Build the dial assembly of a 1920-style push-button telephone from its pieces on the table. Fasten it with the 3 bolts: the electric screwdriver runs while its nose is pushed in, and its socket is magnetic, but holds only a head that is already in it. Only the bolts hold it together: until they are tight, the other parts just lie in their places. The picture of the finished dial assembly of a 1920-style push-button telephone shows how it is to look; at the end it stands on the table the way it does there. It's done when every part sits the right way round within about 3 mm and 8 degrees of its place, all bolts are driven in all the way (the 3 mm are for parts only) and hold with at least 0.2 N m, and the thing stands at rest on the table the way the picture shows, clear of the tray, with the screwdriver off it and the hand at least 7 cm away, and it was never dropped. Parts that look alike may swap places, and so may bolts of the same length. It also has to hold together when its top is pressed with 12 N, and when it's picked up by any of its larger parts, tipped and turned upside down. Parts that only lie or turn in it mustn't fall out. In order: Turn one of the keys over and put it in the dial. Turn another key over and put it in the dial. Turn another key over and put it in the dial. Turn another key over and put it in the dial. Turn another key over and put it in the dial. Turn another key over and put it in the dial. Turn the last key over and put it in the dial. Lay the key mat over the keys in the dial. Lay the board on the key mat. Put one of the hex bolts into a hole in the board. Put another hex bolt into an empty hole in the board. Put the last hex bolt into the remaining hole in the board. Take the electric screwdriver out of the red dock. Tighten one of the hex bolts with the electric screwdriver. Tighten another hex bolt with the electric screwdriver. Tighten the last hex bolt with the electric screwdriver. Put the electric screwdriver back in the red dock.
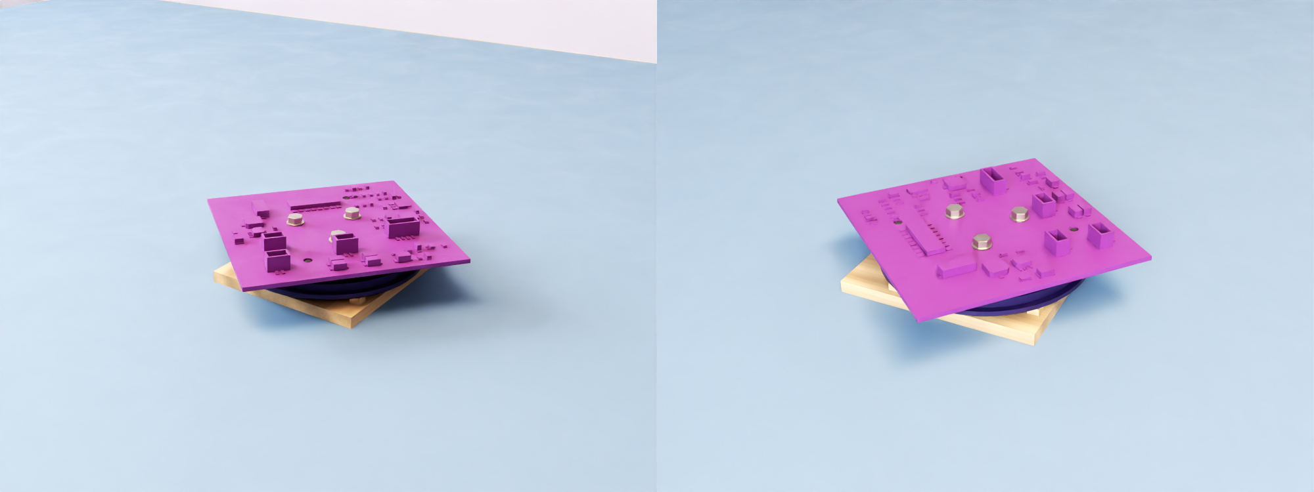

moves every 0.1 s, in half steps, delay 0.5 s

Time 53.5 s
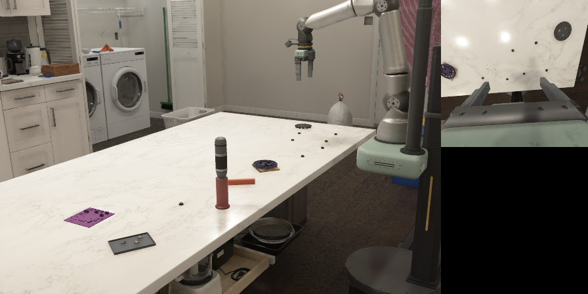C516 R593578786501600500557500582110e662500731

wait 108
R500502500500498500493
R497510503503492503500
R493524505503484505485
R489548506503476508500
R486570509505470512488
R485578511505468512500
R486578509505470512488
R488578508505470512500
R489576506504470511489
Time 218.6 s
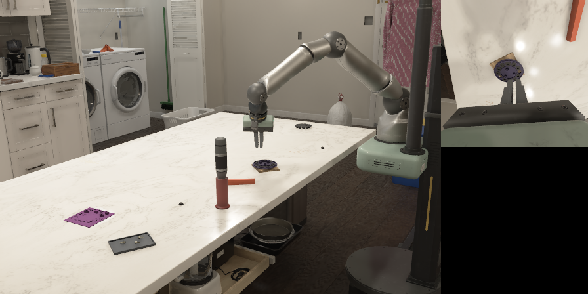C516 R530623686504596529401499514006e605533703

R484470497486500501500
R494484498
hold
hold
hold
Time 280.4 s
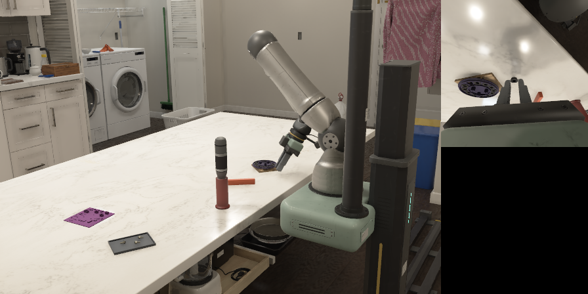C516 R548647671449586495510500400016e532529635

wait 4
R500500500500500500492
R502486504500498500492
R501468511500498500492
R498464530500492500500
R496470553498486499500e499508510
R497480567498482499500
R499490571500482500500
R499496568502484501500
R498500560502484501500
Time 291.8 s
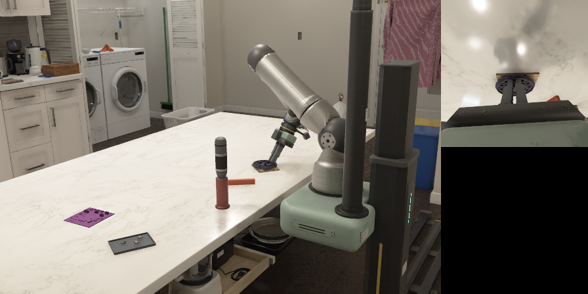C516 R545647696452586482534500406006e532541649

hold
hold
hold
hold
hold
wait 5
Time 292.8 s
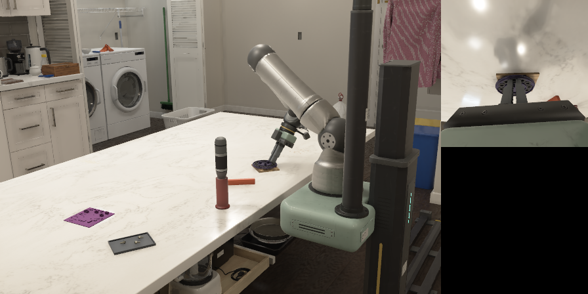C516 R545647696452586482534500406006e532541649

hold
hold
hold
hold
hold
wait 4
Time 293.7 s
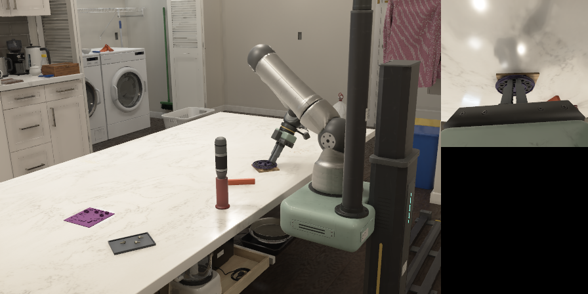C516 R545647696452586482534500406006e532541649

hold
hold
hold
hold
hold
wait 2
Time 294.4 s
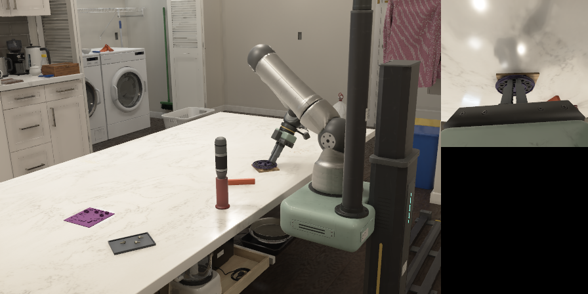C516 R545647696452586482534500406006e532541649

hold
hold
hold
hold
hold
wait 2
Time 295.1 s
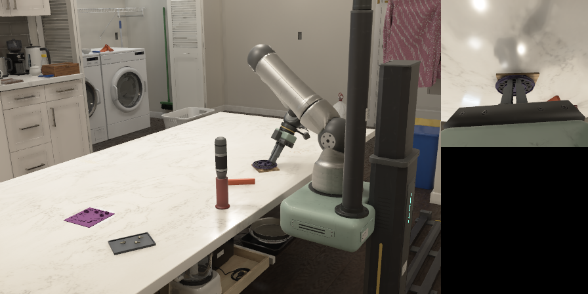C516 R545647696452586482534500406006e532541649

hold
hold
hold
hold
hold
hold
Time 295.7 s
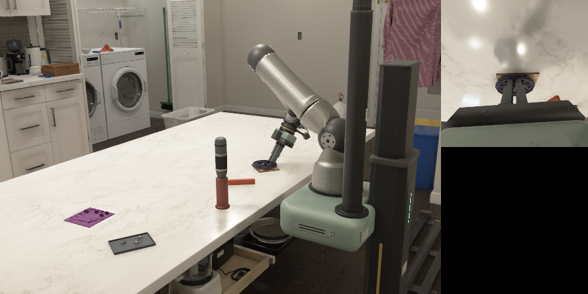C516 R545647696452586482534500406006e532541649

hold
hold
hold
hold
hold
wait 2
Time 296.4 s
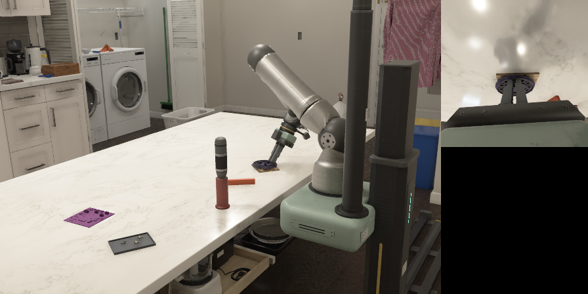C516 R545647696452586482534500406006e532541649

hold
hold
hold
hold
hold
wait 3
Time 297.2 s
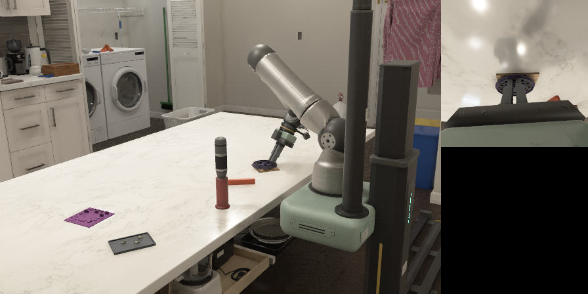C516 R545647696452586482534500406006e532541649

hold
hold
hold
hold
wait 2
R500500500
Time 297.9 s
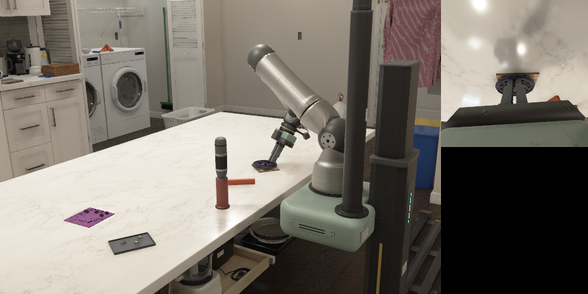C516 R545647696452586482534500406006e532541649

R500486500
R500468500e500484484
R501454498
R500454500
R500462500
R499476502
hold
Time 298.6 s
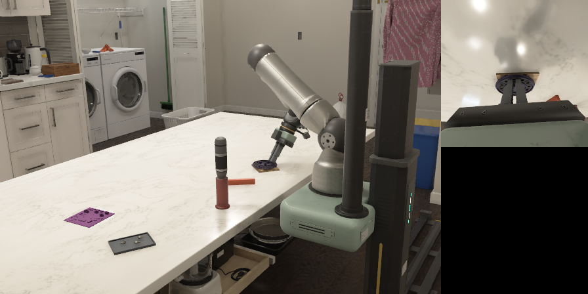C516 R545645696453586482534499406005e533539647

R500498500
hold
hold
hold
B500499500
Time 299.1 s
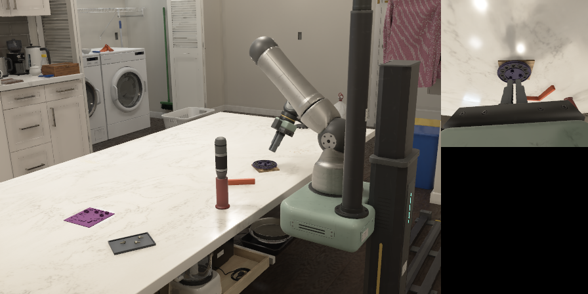C516 R545635696453586482534499406005e534534643

B500494500
B500487500
B500479500
B501472500
B501466500
B500460500
B501453500
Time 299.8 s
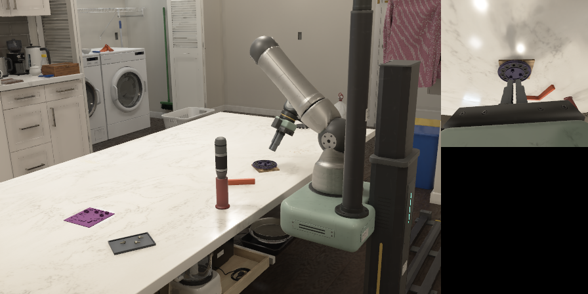C516 R546635698453586482534499406005e536534645

B501448500
B500444500
B501440500
B501437500
B501434500
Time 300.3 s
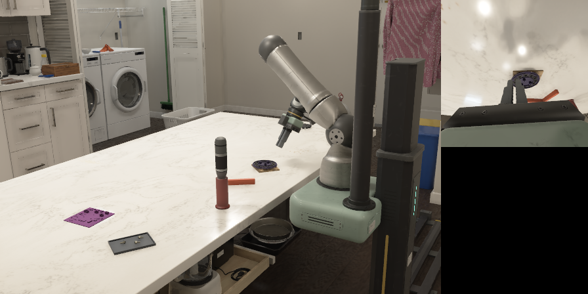C516 R557635713453586482534499406005e547534662

B501432500
B501431500
B501430499
B501430499
B501431500
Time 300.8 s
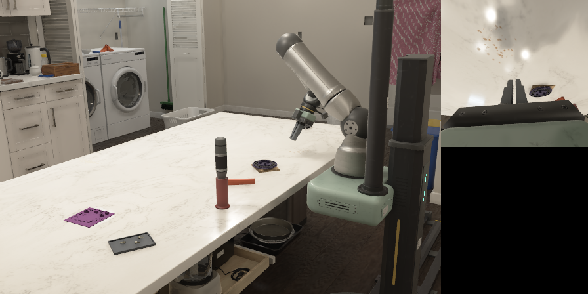C516 R576635740453586482534499406005e567534690

B501434500
B501437500
B501439500
B501443500
B501448500
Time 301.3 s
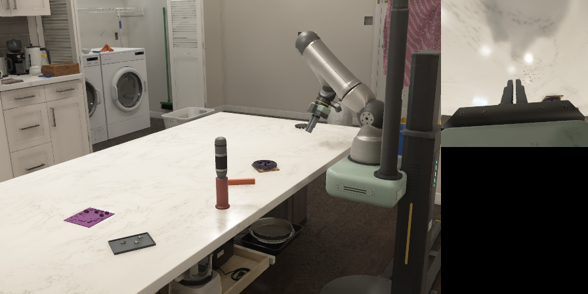C516 R599635772453586482534499406005e589534722

B501453500
B500458500
B501465500
B501471500
B500478500
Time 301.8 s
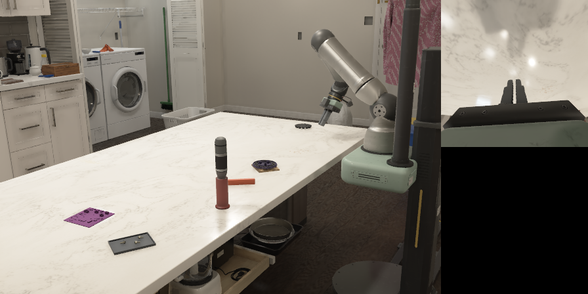C516 R618635800453586482534499406005e608534749

B500485500
B500492500
hold
hold
hold
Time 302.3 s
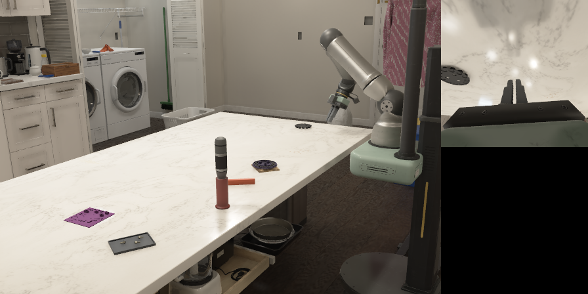C516 R630635817453586482534499406005e619534765

R500500500
hold
hold
hold
hold
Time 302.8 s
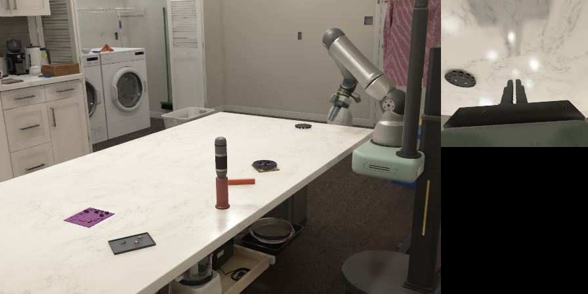C516 R631635819453586482534499406005e620534766

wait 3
R499498502500498500508
R492490512501492496500
R482484524504484490518
R469488539509472484500
R458496551512462481519
R453502557514458481500
R452506561517458480519e463542505
R455508564519458482500
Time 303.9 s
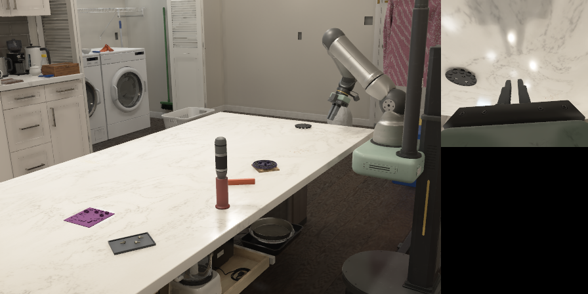C516 R630633822457588480540499408031e619534765

R456508565520458483518
R455510564520458486500
R453518563520460486514
R457524558521464489500e479544508
R465526546519468493500
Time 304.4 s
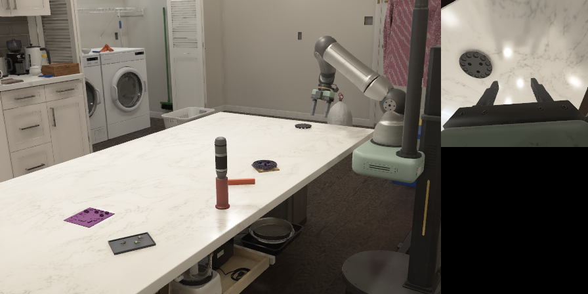C516 R618634838483597481572499431070e610544767

R476530530513480498500
R488532514506490500500
R498520506
R500506500501500498505
hold
